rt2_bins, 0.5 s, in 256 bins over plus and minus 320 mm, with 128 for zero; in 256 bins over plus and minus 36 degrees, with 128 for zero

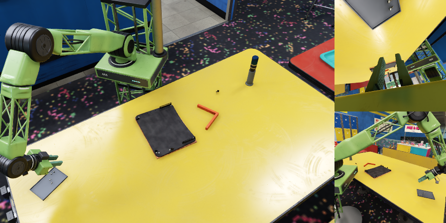R 794 27 872, -65 21 -74, -45 -88 14, 26. Base. Camera 1303 763 1971, -63 -25 -73, -33 94 -3

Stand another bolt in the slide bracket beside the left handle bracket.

0 147 112 101 174 171 128 190 128 128 128
